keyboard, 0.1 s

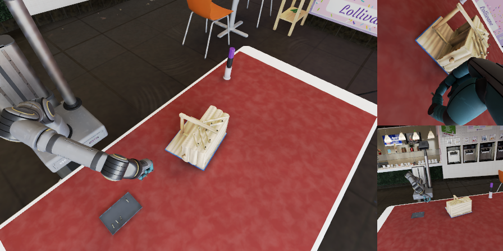R -150 778 364, 0 99 -13, 60 11 80, 0, tips 15 34 91, 16 44 91, 6 36 58. Base. Camera 946, 1 79 61, 100 -1 0

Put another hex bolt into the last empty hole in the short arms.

> d8 r4 w9 k1 q1 l1
